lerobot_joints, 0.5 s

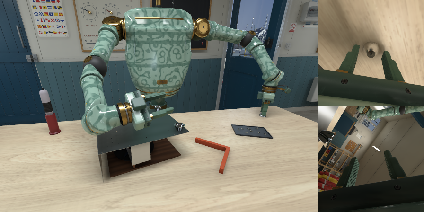R joints 60 18 -65 35 -61 110 -109, 524 -65 203, -24 97 10, -76 -25 61, 52. L joints 15 84 -50 89 99 -57 -109, 304 562 24, 0 0 -100, 78 -63 0, 46. Torso joints 354. Base. Camera 974 -166 364, -92 16 -35, 18 98 -1
{"right_j1.pos": 59.5, "right_j2.pos": 17.7, "right_j3.pos": -64.6, "right_j4.pos": 35.1, "right_j5.pos": -60.8, "right_j6.pos": 110.1, "right_j7.pos": -109.2, "right_grip.pos": 47, "left_j1.pos": 14.9, "left_j2.pos": 84.1, "left_j3.pos": -49.5, "left_j4.pos": 88.8, "left_j5.pos": 99.0, "left_j6.pos": -57.5, "left_j7.pos": -109.3, "left_grip.pos": 42, "t1.pos": 354.0, "forward.pos": 0.0, "left.pos": 0.0, "turn_left.pos": 0.0}

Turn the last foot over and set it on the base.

{"right_j1.pos": 59.5, "right_j2.pos": 17.7, "right_j3.pos": -64.6, "right_j4.pos": 35.2, "right_j5.pos": -60.8, "right_j6.pos": 110.0, "right_j7.pos": -109.2, "right_grip.pos": 47, "left_j1.pos": 14.9, "left_j2.pos": 81.8, "left_j3.pos": -49.6, "left_j4.pos": 86.5, "left_j5.pos": 97.8, "left_j6.pos": -57.1, "left_j7.pos": -110.0, "left_grip.pos": 42, "t1.pos": 353.9, "forward.pos": 0.0, "left.pos": 0.1, "turn_left.pos": 0.0}
